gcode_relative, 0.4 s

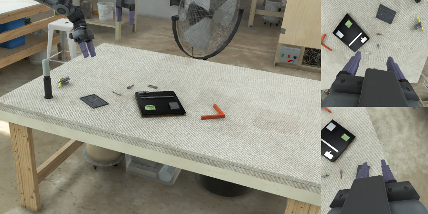R 473 -255 1063, 57 0 -82, 28 -94 19, 39. L 432 -14 1193, 0 0 -100, -98 -18 0, 78. Base. Camera 1992 -1129 1663, -66 60 -45, 65 76 6

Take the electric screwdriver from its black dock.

M100 (base) -38.8 -58.5 -6.5
